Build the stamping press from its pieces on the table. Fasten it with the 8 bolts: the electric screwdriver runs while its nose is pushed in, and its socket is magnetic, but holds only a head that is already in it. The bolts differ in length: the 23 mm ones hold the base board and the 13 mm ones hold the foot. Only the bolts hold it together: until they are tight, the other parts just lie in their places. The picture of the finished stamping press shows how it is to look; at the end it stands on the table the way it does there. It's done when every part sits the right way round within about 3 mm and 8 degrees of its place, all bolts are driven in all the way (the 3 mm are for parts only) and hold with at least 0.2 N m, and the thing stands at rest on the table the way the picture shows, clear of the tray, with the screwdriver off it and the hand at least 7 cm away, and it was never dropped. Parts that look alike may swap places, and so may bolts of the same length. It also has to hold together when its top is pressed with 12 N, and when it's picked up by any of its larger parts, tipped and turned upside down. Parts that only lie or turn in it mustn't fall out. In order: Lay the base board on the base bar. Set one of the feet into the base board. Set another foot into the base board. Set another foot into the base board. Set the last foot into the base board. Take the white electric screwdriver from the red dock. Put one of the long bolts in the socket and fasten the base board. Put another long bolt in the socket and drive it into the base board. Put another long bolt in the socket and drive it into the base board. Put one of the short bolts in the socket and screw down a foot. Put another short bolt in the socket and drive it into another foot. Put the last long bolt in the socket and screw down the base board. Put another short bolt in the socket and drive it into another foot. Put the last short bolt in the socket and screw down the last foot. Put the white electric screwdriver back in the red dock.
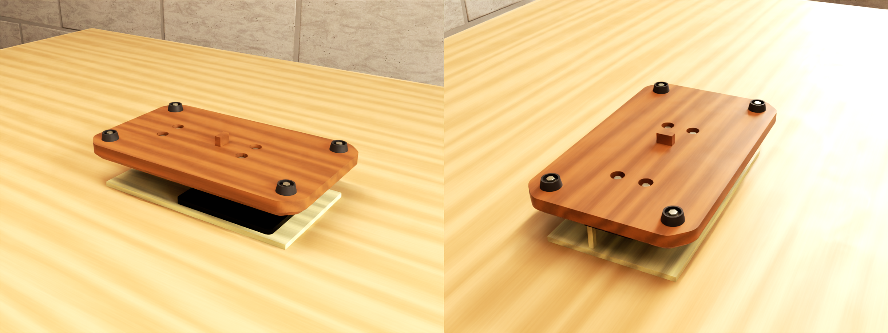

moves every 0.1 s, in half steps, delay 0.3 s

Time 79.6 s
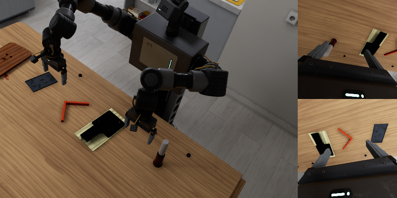C547 R438748488500600500419500559110e446677549 L537747421500600500419500559110e596676438

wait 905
E505491
E517471
E528452
E531447
E523462
hold
hold
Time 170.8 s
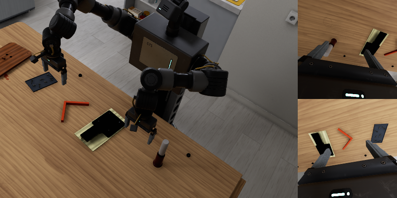C547 R438748488500600500419500559110e446677549 L537747421500600500419500559110e596676438

hold
hold
hold
hold
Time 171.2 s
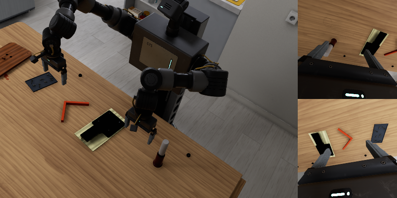C547 R438748488500600500419500559110e446677549 L537747421500600500419500559110e596676438

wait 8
Re490492501 Le502492490
R500502500 L500502500
Re486486502 Le504486486
hold
Re486484502 Le504484486
Re484486501 Le502486485
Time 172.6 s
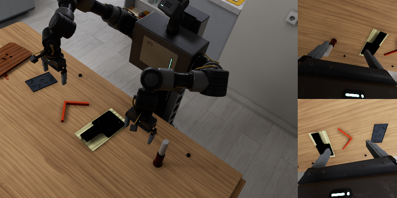C547 R438748488500600500419500559110e445676549 L537747421500600500419500559110e596675437

Re483478499 Le504480483
Re485482498 Le502484485
Re486482499 Le501484486
Re486482499 Le501482486
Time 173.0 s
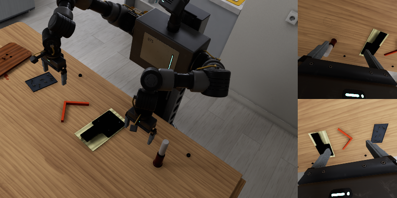C547 R437748488500600500419500559110e442674549 L537747421500600500419500559110e597673435

Re485480498 Le501480486
Re485480498 Le499480484
Re486480496 Le499480484
Re488478495 Le498480486
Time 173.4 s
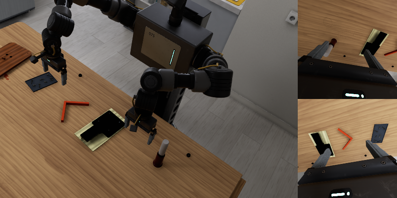C547 R437749488500600500419500559110e440670549 L537747421500600500419500559110e597669432

Re488478495 Le498480486
Re488478495 Le496480487
Re488480495 Le496480487
Re489480494 Le496478490
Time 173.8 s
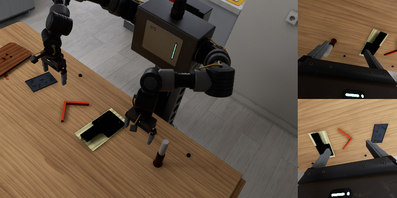C547 R438749488500600500419500559110e437666548 L537747421500600500419500559110e597665429

Re490480495 Le496480490
Re492480494 Le496480490
Re492480494
hold
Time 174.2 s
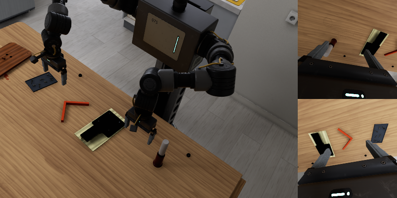C547 R438749488500600500419500559110e435662547 L537747421500600500419500559110e596661427

Re495482494 Le496484493
Re495482494 Le496484493
hold
Re493486493 L501500501e495486491
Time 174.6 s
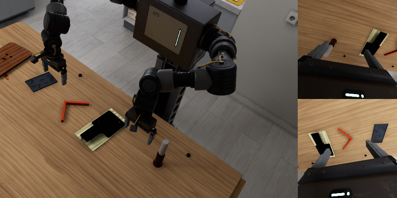C547 R438748488500600500419500559110e433658546 L537747421500600500419500559110e595658425

hold
R500496500e495482494 Le493482493
hold
R500496500e495486494 L500496500e496486493
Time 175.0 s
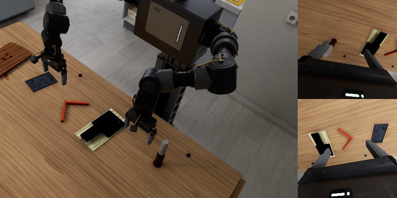C547 R438749488500600500419500559110e433656544 L537748421500600500419500559110e594656424

hold
hold
L500500500
R500496500
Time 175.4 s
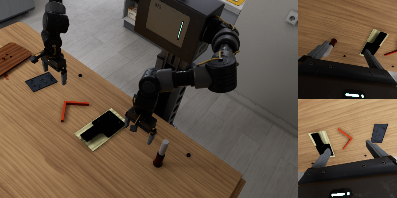C547 R438749489500600500419500559110e433653544 L537748421500600500419500559110e593653424

hold
hold
hold
hold
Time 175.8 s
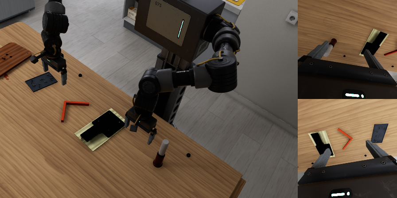C547 R437748488500600500419500559110e432653543 L537747421500600500419500559110e593653424

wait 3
B500500501
R502500496 L504500499 B500500505
R508500488500498500500 L513500496500498500500 B500500512
R515500478500496500500 L524500494500496500500 B500500519
R521498469500494500500 L533500492500494500500 B500500526
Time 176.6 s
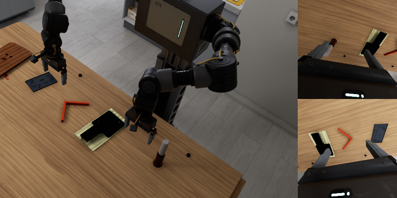C547 R438748488500600500419500559110e432653544 L537747421500600500419500559110e593653424

R523498468500492500500 L538500492500492500500 B500500533
R523498468500492500500 L538500493500492500500 B500500540
R524500472500494500500 L536500495500494500500 B500500546
R523500474500494500500 L535500497500494500500 B500500551
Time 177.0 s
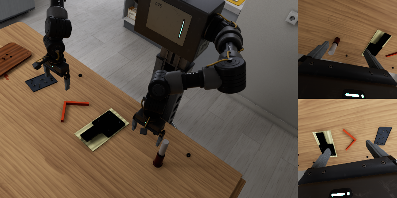C547 R443748478500600500415500553110e436653533 L547747418500600500415500553110e603653424

R524498474500494500500 L533500499500494500500 B500500557
R523498476498494501500 L532498499500494500500 B500500562
R525498479498494501500 L531498503500494500500 B500500568
R525498483500494500500 L530498505500494500500 B500500572
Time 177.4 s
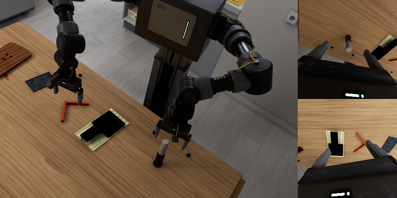C547 R461749456500600500407500537110e446654510 L574747416500600500407500537110e629653428

R524498485 L527500506500494500500 B500500576
R521500488501496502500 L521500505e517494506 B500500578
R518500490 L519500507500496500500 B500500582
R515500494500496500500e519494495 L516498506 B500500585
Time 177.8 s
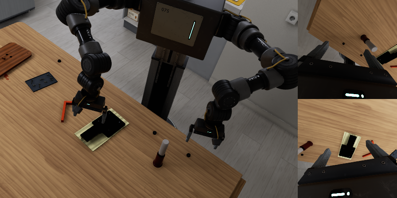C547 R489748432500600500401500514110e464654483 L609747419500600500401500514110e660653443

R514498497 L516498509500498500500 B500500586
R514498498498496500500 L511498509500498500500 B500500587
R510498499498498500500 L506498506 B500500587
R504498500 L502500504500498500500 B500500588
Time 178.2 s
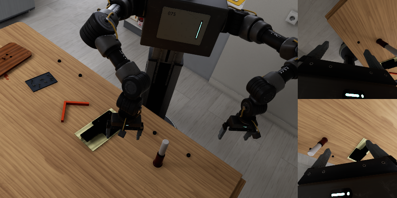C547 R527749414500600500401500488110e491654458 L645747432500600500401500488110e689653467

R500498500 L502500502 B500500588
L500500502 B500500586
R498500502 L498498500 B500500585
R494500500 L495498497500502500500 B500500582
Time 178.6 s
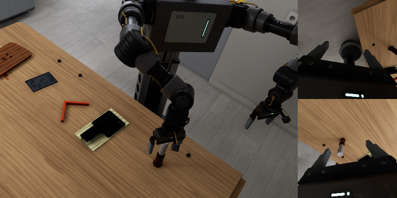C547 R569748407500600500408500462110e523654440 L678747456500600500408500462110e711653501

R488500498500502500500 L492498493 B500500579
R484498498 L491500490500502500500 B500500576
R482498496500504500500 L491500487500502500500 B500500572
R481500494 L491500484500504500500 B500500568
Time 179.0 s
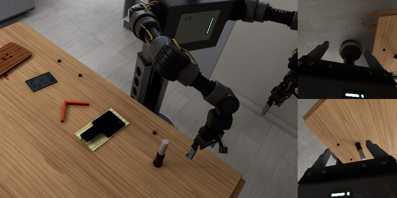C547 R608748410500600500420500440110e555654430 L702747484500600500420500440110e723653536

R479500492500504500500 L491498480500504500500 B500500563
R477500491500504500500 L490498479500504500500 B500500557
R474498488500506500500 L489498474500506500500 B500500552
R470500486500506500500 L489498473500506500500 B500500546
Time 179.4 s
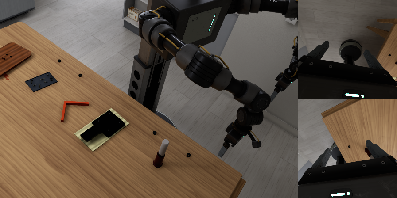C547 R637748419500600500433500426110e581654428 L715747510499600500433500426110e725653565

R471500485500506500500 L490498469500506500500 B500500539
R470500482500506500500 L491500469500506500500 B500500533
R469500483500506500500 L490500467501506499500 B500500527
R468500481500506500500 L491500467500506497500e492494466 B500500519
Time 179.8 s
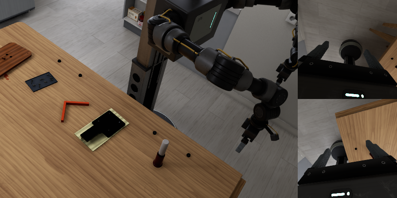C547 R655748427500600500442499418110e598654427 L721747528499600500442500418110e722653584

R465500480501506499500 L492500464499506499500 B500500512
R466500477501508499500 L492500464500508500500
R467500481500506500500 L491500465500508500500 B493500501
R474500483500506500500 L490498471500506500500 B480500500
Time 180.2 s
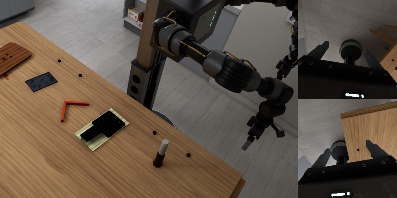C547 R660748431500600499446499416110e604653425 L722747533500600500446500416110e719653589

R478498493 L492496485 B465500500
R481492503 L489492499 B453500500
B444500500
B440500500
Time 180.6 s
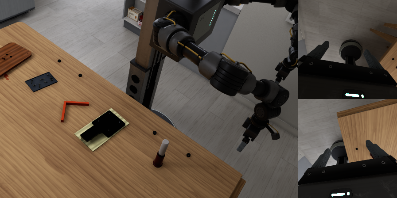C547 R653749429500600500443500418110e597653424 L719748529499600501442500418110e715653586

B440500500
R501502499 B445500500
L509508492 B456500500
B469500499
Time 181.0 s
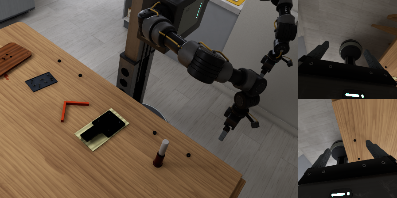C547 R633748442500600500442500418110e577653436 L699747542500600500442500418110e697653598

B485500499
R500502497 L503502495500502500500 B495500497
R498502494500502500500 L502502490 B500500492
R487502488501504501500 L498502480501504501500 B500500484
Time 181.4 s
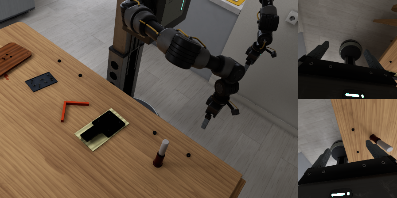C547 R617748453500600500442500418110e562653447 L684747553500600500442500418110e681653609

R473500484500506500500e478492490 L490500471501506501500 B500500475
R460498480500508500500 L484496465500508500500 B500500468
R457498481500508500500 L481496463499508499500 B500500461
R460500483500508500500 L483498463499506499500 B500500454
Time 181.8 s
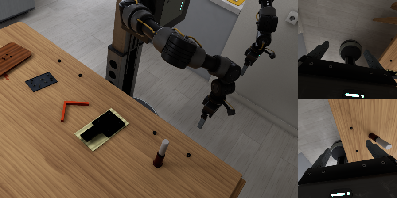C547 R612748451500600500439500421110e556653446 L682747549499600500439500421110e680653605

R464500486500506500500 L486502465500506500500 B500500447
R465500488500506500500 L485502468500506500500 B501500441
R465500493500506500500 L482500471500508500500e478496470 B500500435
R465500494500506500500 L480498473 B500500430
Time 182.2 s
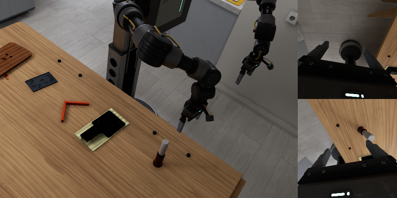C547 R588748441500600500427500431110e533653443 L673747526500600500427500431110e678654583

R466498497500506500500 L479496477501506498500 B500500426
R470498499500506500500 L481498482500506500500 B500500421
R475500501 L483500485 B500500419
R479500502500504500500 L486500487500504500500 B500500416
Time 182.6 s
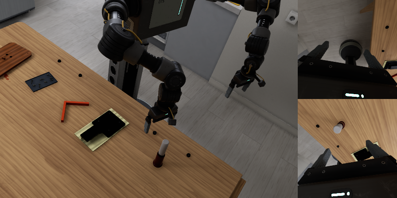C547 R553749434500600500414500449110e499653446 L655747497499600500414500450110e669653553

R484498503 L488498491 B500500416
R486498504 L491500495 B500500414
R491498504500502500500e495492503 L492500498498502500500 B500500413
R495498503 L494500499 B500500413
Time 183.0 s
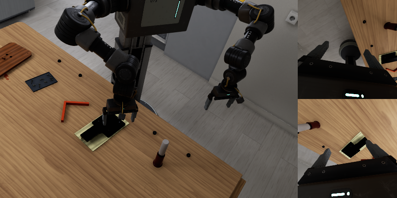C547 R511748436500600500403500474110e461653461 L625747470500600501403500474110e652654520

B500500414
R504500500 L504500502500498500500 B500500418
R508500498500498500500 L510498504 B500500420
R512500495 L514498503500498500500 B500500423
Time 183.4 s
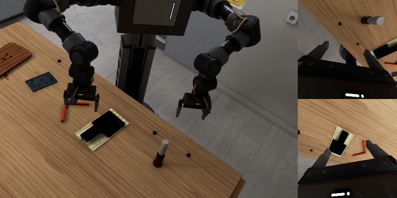C547 R470748449500600500400500501110e430652486 L590747451500600500400500501110e629654493

R513498492500496500500 L514498502500498500500 B500500426
R514498489 L517500503500496500500 B500500431
R517500487500496500500 L521500503 B500500436
R522500483500496500500 L528500502500496500500 B500500444
